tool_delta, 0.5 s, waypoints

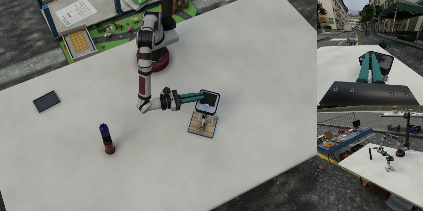R 171 1307 805, 98 3 21, 21 5 -98, 6. Camera 1519, -1 87 50, 100 1 0

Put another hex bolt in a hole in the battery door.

R498501499500500500494
